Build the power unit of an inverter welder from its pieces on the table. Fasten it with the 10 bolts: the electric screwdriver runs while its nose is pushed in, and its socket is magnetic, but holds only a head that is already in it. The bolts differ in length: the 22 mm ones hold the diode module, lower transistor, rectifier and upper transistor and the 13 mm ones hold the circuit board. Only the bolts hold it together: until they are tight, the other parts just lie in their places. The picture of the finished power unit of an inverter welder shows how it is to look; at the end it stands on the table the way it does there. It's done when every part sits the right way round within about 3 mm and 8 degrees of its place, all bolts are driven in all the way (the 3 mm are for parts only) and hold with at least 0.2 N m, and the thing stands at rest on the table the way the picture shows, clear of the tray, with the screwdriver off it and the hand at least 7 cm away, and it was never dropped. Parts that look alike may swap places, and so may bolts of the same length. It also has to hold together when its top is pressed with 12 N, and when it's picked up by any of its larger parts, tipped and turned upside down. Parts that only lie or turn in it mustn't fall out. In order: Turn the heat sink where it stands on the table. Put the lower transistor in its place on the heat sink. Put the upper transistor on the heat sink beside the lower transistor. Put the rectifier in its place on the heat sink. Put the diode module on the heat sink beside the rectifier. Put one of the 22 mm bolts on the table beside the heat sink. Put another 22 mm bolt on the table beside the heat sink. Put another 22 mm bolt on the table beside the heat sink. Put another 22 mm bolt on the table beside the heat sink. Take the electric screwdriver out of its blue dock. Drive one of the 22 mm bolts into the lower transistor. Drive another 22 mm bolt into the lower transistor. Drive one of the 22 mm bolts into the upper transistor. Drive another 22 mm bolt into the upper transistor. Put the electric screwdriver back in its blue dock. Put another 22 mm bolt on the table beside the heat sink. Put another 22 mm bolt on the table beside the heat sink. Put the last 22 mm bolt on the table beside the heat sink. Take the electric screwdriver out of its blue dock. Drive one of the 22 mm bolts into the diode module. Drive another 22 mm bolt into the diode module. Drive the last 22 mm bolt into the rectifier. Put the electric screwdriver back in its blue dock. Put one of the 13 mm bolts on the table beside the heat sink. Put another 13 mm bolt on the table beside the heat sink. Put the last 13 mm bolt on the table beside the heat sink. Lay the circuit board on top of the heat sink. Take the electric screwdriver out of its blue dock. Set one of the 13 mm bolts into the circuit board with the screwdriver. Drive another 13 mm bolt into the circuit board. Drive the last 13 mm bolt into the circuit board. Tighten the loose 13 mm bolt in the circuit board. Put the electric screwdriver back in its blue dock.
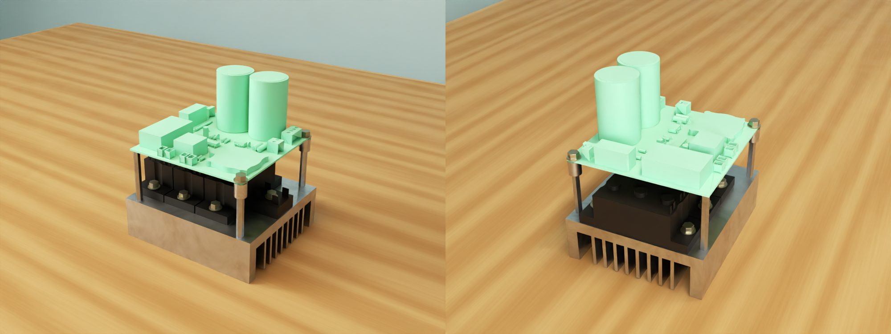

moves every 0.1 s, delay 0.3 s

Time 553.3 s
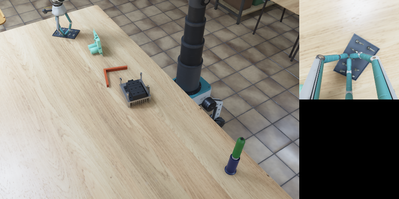C547 R370787657504600500525499597006t500489698i508504698m493504698e454684682

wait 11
Rt500502500
hold
hold
hold
hold
Rm503498499
hold
hold
hold
hold
R503498501
R503495501
R503489500
R504481499
R507473496500498500500
R513467492499496501500e500496531
R520463485499493501500i497498499
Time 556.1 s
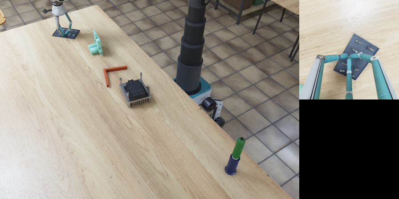C547 R370787657504600500525499597006t500489699i507505698m493504698e454684684

R529461480499489501500
R535460473500486501500
R540461469500483501500
R543462466500482501500t500503499
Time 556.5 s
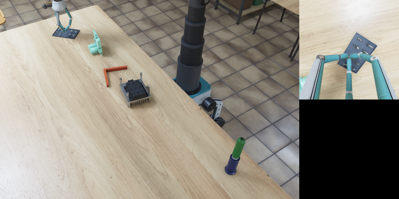C547 R372777654503600500521500598006t500489699i507505698m493504698e455683694

R545465465499481501500e501496517
R546468463499480501500
R547472462500480501500
R548477462500479501500
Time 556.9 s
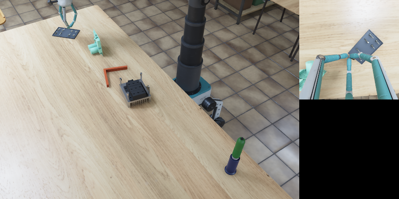C547 R384765645501600500504500600006t500489699i507504698m493504698e457683705

R549483461500479502500
R551488460500478502500e500504494
R552491459500478502500
R552494458501477502500
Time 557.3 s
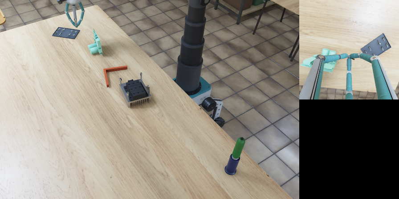C547 R399755632499600499480500598006t500489699i507504698m493504698e457682708

R553497458501477502500
R553499458501477502500
R553499458501478502500e501508477
R552500458501478503500
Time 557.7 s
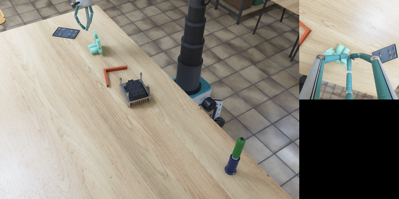C547 R416752618496600499456499590006t500489699i507505698m493504698e458684705

R552500458501477503500
R552501458501477503500
R552501458501477503500
R552502459502478503500e503507464
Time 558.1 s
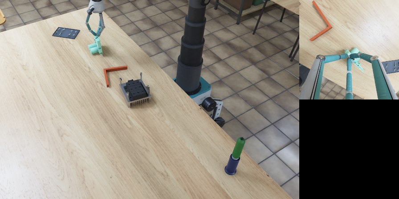C547 R433752604493600499434496575006t500489699i507505698m493504698e458688696

R552503459502478503500
R553503458502478503500
R553504457502477503500
R553504458502477503500e509504455
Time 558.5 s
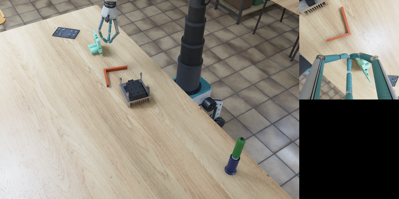C547 R450753590490599499417492555006t500489699i507505698m493504698e459691684

R553504458502477504500
R552504459502478504500
R553504459502478504500e515499452
R552505458502478504500
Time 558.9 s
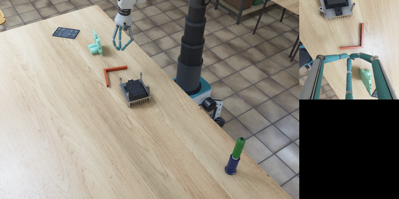C547 R467754576487599498406488531006t500489699i507505698m493504698e462694669

R552504458502478503500
R552505458503478503500
R551507460503478504500e523494452
R548510463503480504500
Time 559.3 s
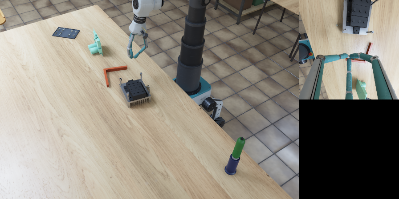C547 R483756562483598497402483506006t500489699i507505698m493504698e467694653

R541517468502482503500
R533525474501486502500
R524531482501490502500
R515533489500494501500
